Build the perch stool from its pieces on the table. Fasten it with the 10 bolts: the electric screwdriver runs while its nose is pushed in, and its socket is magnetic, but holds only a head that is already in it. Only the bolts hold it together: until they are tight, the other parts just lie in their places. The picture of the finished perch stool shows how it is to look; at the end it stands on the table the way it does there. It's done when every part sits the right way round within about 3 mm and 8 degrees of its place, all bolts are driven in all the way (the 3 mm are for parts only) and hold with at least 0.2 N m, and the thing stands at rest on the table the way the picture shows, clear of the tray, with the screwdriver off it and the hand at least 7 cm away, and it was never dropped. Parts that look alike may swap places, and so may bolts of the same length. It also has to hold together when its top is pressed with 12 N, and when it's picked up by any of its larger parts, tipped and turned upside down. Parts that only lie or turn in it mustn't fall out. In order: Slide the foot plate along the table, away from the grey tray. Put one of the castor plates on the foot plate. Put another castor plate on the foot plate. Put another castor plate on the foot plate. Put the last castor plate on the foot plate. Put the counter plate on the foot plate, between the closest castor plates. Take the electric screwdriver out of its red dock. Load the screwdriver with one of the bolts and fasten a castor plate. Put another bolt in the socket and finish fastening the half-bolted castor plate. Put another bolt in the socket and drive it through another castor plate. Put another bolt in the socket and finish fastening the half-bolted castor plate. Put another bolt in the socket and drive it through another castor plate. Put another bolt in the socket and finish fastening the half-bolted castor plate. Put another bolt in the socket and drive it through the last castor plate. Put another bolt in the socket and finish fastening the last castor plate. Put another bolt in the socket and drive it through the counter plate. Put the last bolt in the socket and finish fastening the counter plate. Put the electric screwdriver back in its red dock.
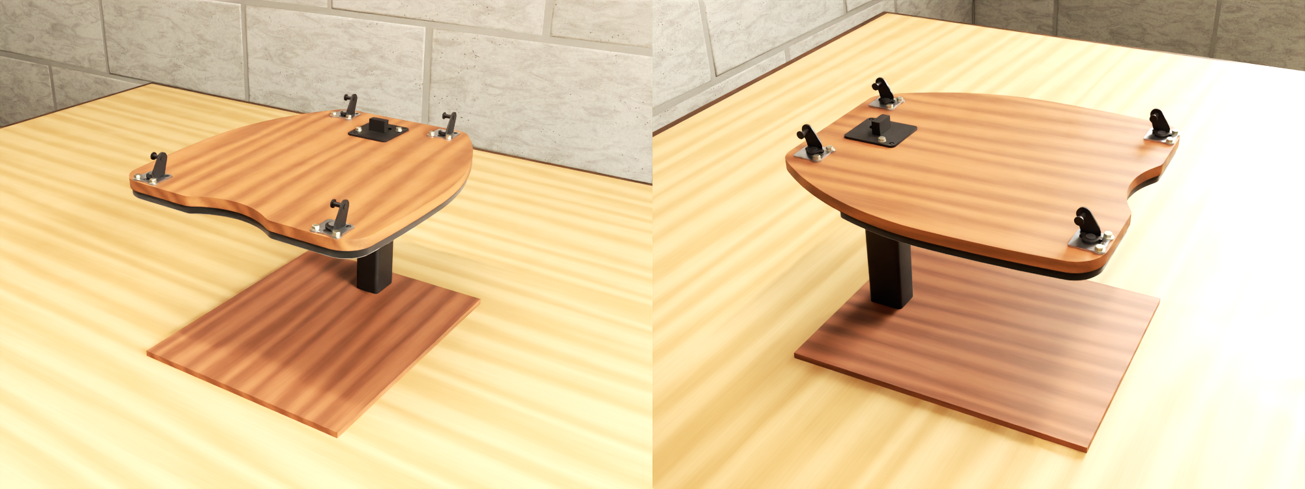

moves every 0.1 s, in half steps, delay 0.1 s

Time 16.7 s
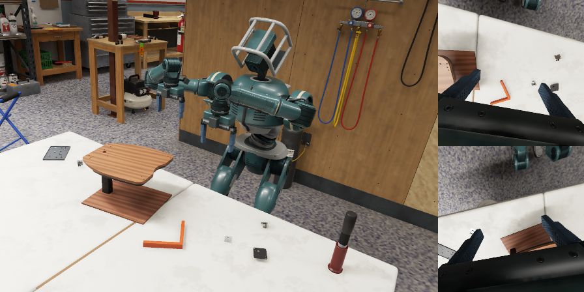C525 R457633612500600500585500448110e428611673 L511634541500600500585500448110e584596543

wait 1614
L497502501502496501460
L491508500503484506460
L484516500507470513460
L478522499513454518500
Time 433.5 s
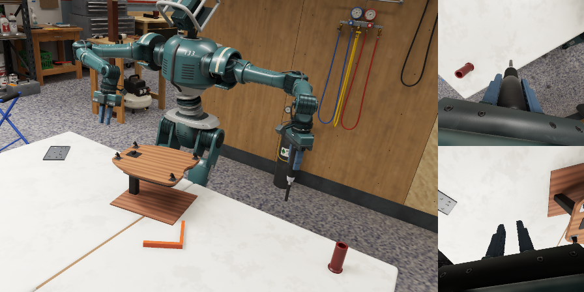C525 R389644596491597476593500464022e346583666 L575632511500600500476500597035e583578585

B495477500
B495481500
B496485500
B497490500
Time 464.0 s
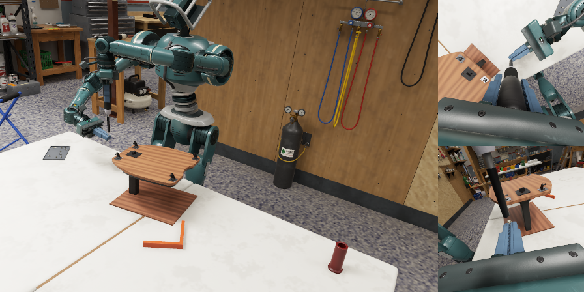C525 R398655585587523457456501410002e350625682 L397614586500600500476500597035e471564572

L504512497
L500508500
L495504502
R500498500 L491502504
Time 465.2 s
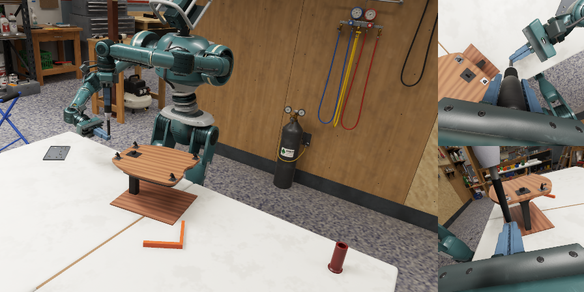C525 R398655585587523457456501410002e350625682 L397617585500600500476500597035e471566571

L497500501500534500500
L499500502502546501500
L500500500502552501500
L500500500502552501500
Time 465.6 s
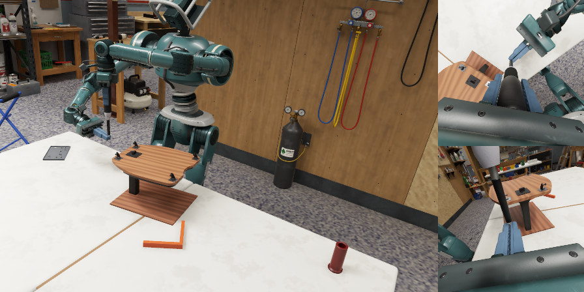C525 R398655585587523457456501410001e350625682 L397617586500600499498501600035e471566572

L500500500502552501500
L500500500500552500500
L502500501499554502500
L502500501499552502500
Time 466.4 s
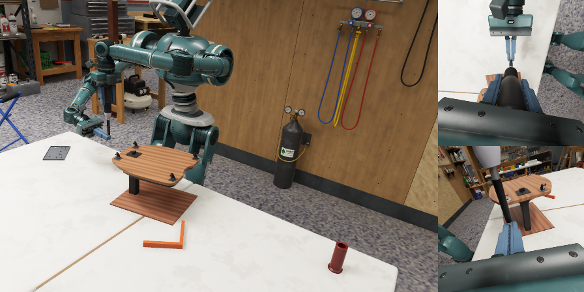C525 R398655585587523457455500410002e350625682 L397617586500600500568500573035e471568571

L500500500500546500500
L500500500500526500500
hold
hold
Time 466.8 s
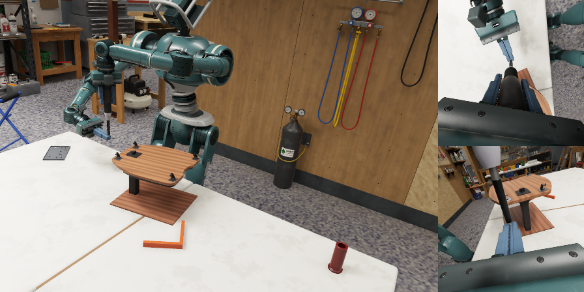C525 R398655585587523457455500410001e350625682 L397617586500600500587500550035e470568571

hold
hold
hold
hold
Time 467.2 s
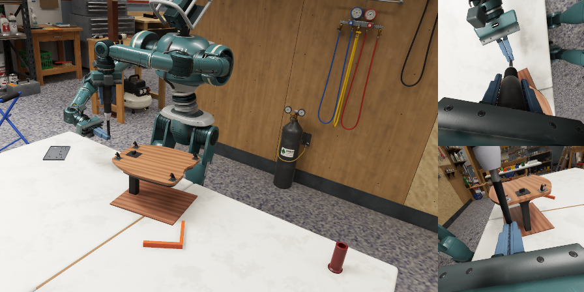C525 R398655585587523457456500410002e350625682 L397618586500600500587500549035e470569571

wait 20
R500502500500500500514
R500502500500500500510
hold
hold
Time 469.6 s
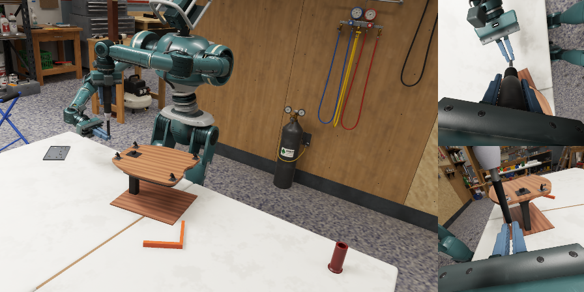C525 R398656585587522457455500410011e350625682 L397618586500600500587500550035e470569571

R496498503 L503492499
R481494510 L509476496
R462496520501500503500 L525462491500498500500
R443504532504500509500 L553456483500494500500
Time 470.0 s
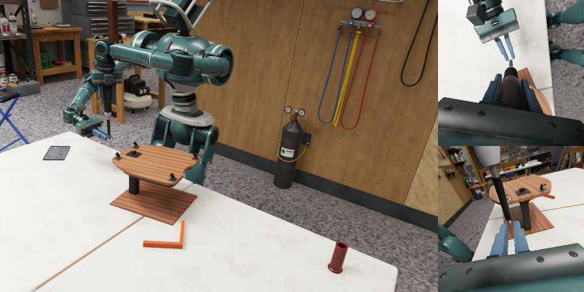C525 R396655586587522457456500410012e350625683 L398616586500600500587500550035e471568571

R431516542509500517500 L578460475500490500500e576476471
R423530549516500525500e469462531 L596468467500486500500
R418542553521502532500 L603472463500482500500
R414546555524502539500 L605474462501480498500
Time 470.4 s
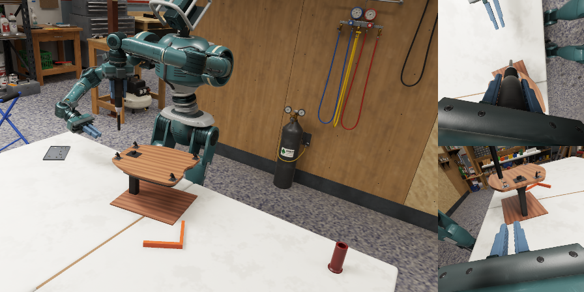C525 R382658594584535458455501411012e345619689 L412608581499600499583501555035e485563566

R418552557525502541500 L604480466501480498500
R420552554526502544500 L604484466501478498500
R424552550526502544500 L604490466500478500500
R423548549528504545500 L607496463500478500500
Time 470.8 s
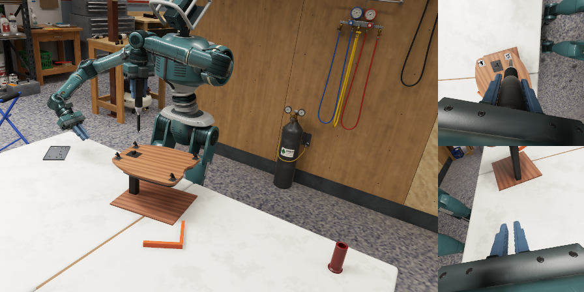C525 R365669605569564466453503412012e340611695 L434604574500600500574501567035e507563562

R422546550528504545500 L610502463501478498500
R421544552526504544500 L609508464501478498500
R423544553524504543500 L605512467500478500500
R419544556524504543500 L603516468498478499500e599516532
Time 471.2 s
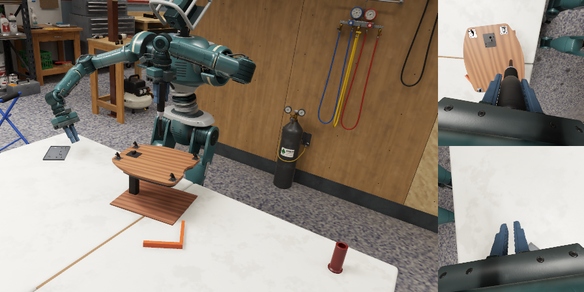C525 R348679616543588479450504414012e338605697 L456604566499600500563501578035e530566564

R418542557522504542500 L598520468499480497500
R423536553519504536500 L589518467501484498500
R435534546516502529500 L580516471501486498500
R447528534512502523500 L566512475500488500500
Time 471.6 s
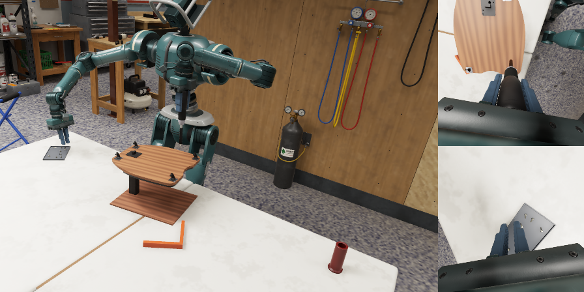C525 R331687627515599493446502416012e338602698 L477609559500600499551501586035e550571572

R458524527508502518500 L555512483500492500500
R471516518505502512500 L544508488500496500500
R481510514503500506500 L532506492
R489504508503500504500 L515502497500498500500
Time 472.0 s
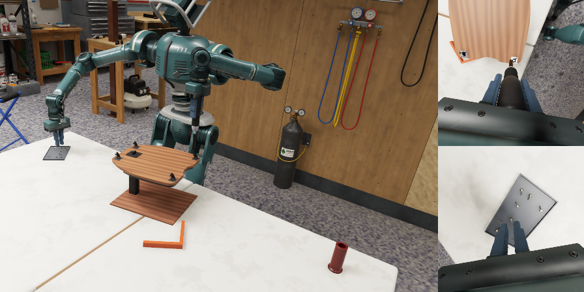C525 R322692633502600499445500417012e338603699 L489611555500600500545501589035e559573578

R496502503
hold
hold
hold
hold
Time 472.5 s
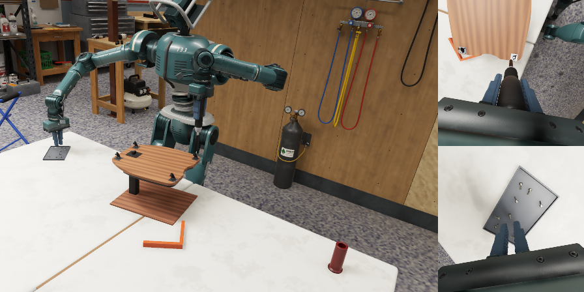C525 R321693634500600500445500417012e338603698 L491612555500600500544500590035e561574579

hold
hold
hold
hold
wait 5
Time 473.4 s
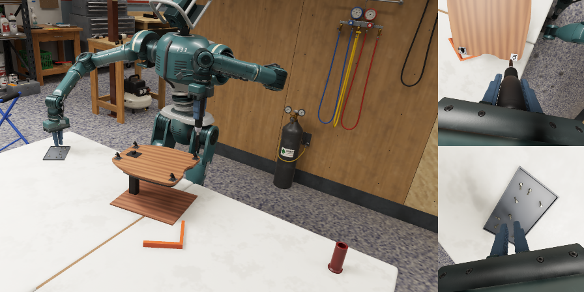C525 R321693634500600500445500417012e338603698 L491612555500600500544501590035e561574579

hold
hold
hold
hold
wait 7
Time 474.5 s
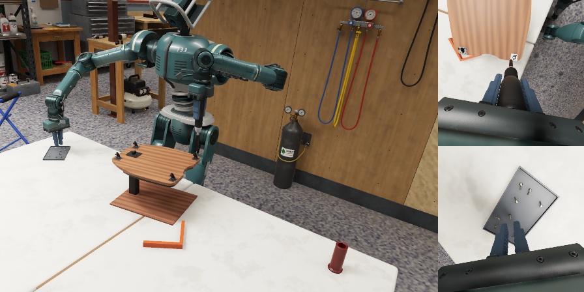C525 R321693634500600500445500417012e338603698 L491612555500600500544501590035e561574579

hold
hold
hold
hold
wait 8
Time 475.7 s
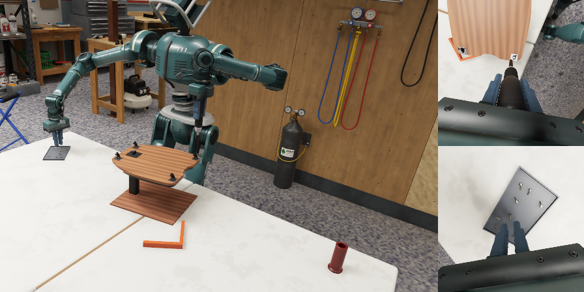C525 R321693634500600500445500417012e338603698 L491612555500600500544501590035e561574579

hold
hold
hold
hold
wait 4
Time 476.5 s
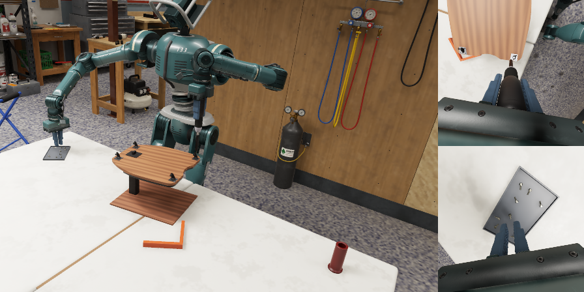C525 R321693634500600500445500417012e338603698 L491612555500600500544501590035e561574579

hold
hold
hold
hold
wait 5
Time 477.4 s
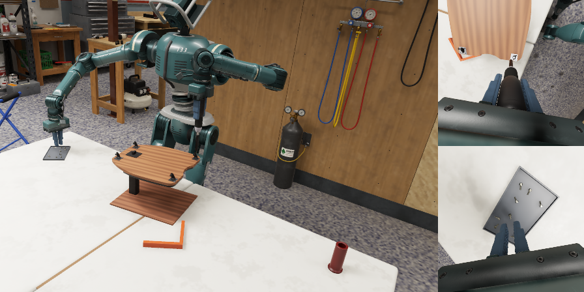C525 R321693634500600500445500417012e338603698 L491612555500600500544501590035e561574579

hold
hold
hold
hold
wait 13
